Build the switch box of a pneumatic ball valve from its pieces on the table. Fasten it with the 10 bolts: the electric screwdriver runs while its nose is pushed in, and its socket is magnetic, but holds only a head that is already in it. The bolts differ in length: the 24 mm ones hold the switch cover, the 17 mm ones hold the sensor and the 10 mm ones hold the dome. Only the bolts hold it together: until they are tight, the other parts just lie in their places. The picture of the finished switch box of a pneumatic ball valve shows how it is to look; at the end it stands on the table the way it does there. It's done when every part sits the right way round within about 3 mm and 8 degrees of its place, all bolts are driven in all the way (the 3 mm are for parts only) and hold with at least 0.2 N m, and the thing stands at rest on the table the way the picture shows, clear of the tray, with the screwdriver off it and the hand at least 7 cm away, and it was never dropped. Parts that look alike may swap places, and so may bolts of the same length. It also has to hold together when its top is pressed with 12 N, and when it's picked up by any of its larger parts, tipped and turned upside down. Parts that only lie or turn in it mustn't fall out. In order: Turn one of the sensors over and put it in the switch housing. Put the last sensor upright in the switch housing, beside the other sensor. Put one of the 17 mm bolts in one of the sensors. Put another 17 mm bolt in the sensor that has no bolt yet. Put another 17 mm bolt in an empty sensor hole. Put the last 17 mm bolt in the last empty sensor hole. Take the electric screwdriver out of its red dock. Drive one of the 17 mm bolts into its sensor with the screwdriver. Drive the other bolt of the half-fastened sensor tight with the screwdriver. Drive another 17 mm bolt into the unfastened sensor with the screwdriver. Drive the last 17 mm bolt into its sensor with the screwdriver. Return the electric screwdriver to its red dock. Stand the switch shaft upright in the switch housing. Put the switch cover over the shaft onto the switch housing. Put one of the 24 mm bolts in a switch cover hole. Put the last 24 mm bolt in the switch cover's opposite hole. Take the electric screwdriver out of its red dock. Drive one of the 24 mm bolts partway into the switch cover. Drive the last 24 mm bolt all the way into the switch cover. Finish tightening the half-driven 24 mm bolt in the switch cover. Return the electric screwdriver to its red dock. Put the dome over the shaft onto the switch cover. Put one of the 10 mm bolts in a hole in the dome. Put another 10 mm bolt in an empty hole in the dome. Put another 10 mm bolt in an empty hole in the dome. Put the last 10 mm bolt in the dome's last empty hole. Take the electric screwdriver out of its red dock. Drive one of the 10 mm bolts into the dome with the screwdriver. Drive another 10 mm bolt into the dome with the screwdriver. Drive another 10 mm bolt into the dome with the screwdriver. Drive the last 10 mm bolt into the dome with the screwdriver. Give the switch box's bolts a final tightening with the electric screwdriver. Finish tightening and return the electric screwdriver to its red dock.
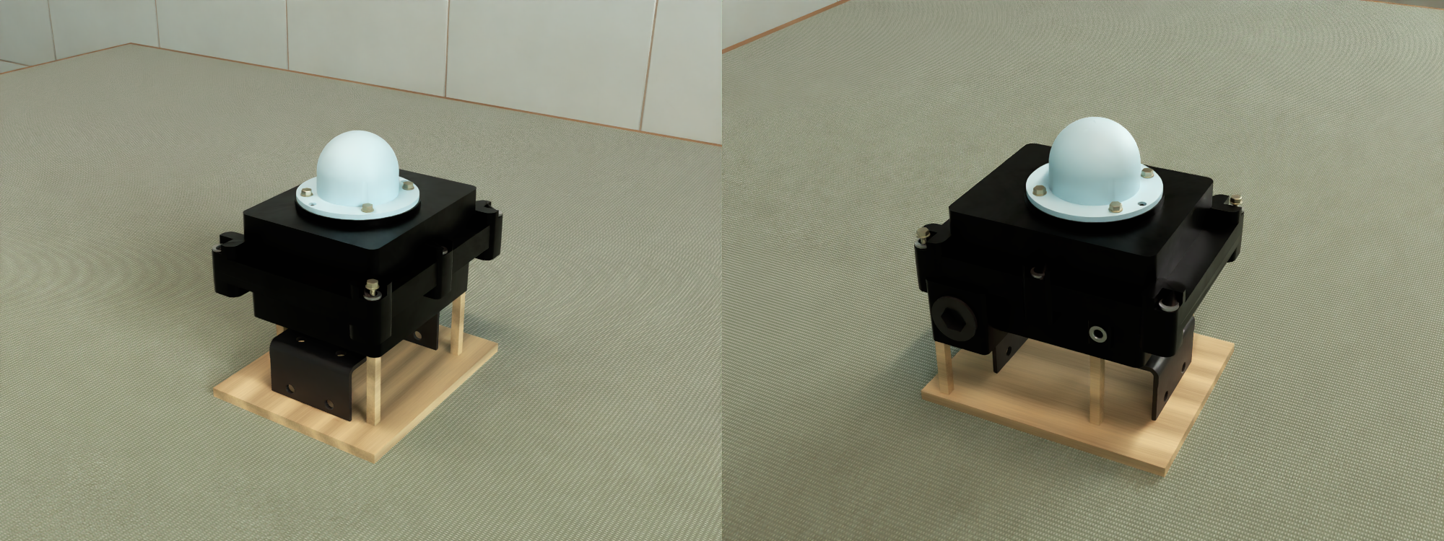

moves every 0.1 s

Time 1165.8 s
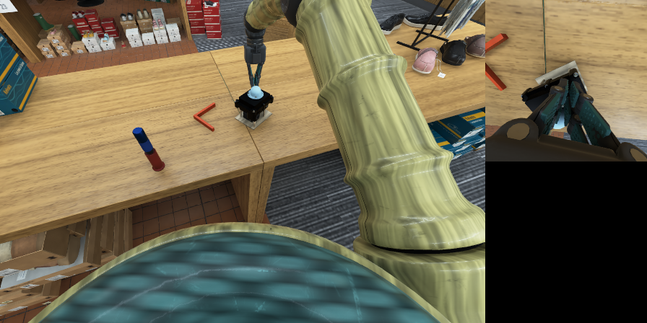C553 R511626456502599483599500511006e528523356

hold
R500501500
R500502500
R500503500
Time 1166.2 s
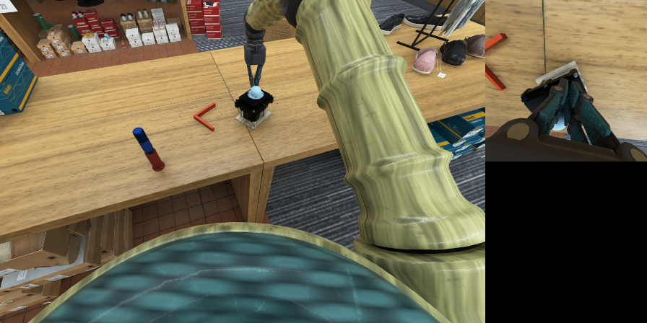C553 R511627456502599483599500511006e528523356

R500502500
hold
hold
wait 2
R500500500499500500504
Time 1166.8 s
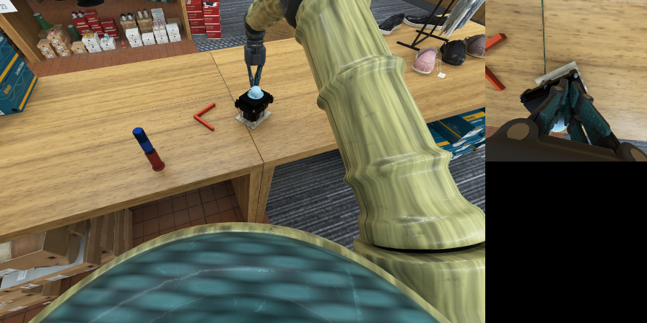C553 R511628456502599483599500511006e528523357

hold
R500498501
R500492503
R499487505
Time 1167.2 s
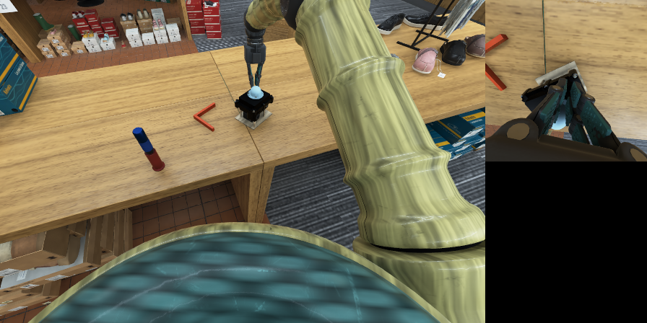C553 R511626457502598482599500511010e528524357

R499486506
R499488506
hold
hold
